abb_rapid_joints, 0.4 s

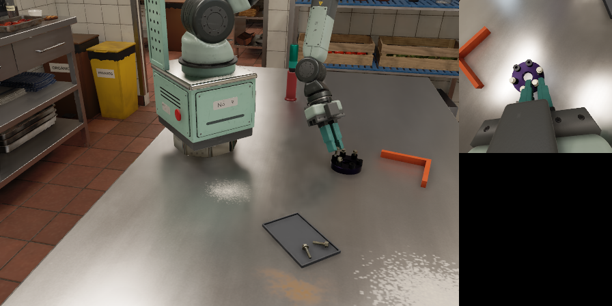R joints 9 59 -20 137 42 -30 37, 240 -307 814, -6 -61 -79, -100 9 0, 13. Camera -540 -1012 1318, 47 76 -46, 85 -53 0
MoveAbsJ [9.4,58.6,-20.0,136.8,42.1,-30.1,37.1], vmax, fine, tool0;
g_MoveTo 13.4;

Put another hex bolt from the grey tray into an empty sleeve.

MoveAbsJ [2.0,63.6,-21.5,136.3,51.2,-34.3,37.3], vmax, fine, tool0;
g_MoveTo 0.4;
